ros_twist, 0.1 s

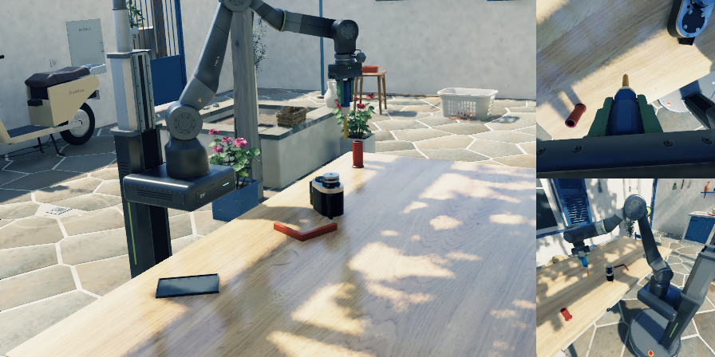R 498 321 1071, 0 -1 -100, -42 -91 1, 30. Base. Camera 1388 -1584 1441, -51 81 -29, 85 52 -5

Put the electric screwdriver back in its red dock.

twist: {linear: {x: -0.060, y: 0.213, z: -0.014}, angular: {x: 0.04, y: 0.06, z: 0.06}}
gripper: {position: 0.020}
cmd_vel: {linear: {x: 0.000, y: 0.000}, angular: {z: 0.00}}
